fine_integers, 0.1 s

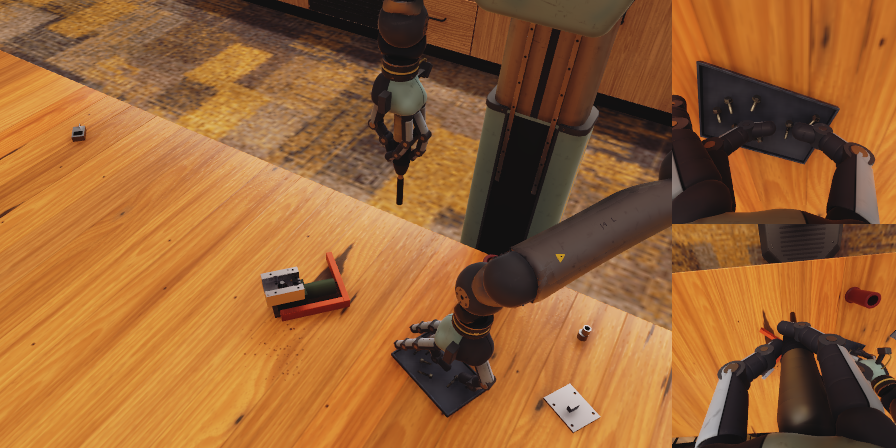R 312 -143 1025, -1 1 -100, 0 100 1, 26, tips 0 -8 144, 23 2 145, 0 35 145, -23 1 145. L 517 105 772, -1 -5 -100, 15 99 -5, 16, tips 0 18 129, 23 -102 129, 0 -16 131, -23 -102 130. Base. Camera 1122 255 1679, -61 -39 -69, -54 84 0
31244,-14276,102488,32,-31360,-213,2563,0,-813,14392,2303,202,14540,0,3520,14543,-2303,126,14518,51745,10529,77192,-2398,-31225,821,1632,0,1772,12898,2303,-10215,12931,0,-1630,13077,-2303,-10222,12952,0,0,0

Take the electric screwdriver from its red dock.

31264,-14302,102568,29,-31358,-204,1067,0,1167,13284,2303,102,14540,0,1400,13967,-2303,-28,14466,51765,10092,76994,-2387,-31225,825,1634,0,1769,12904,2303,-10144,12965,0,-1674,13063,-2303,-10249,12927,-4,3,2
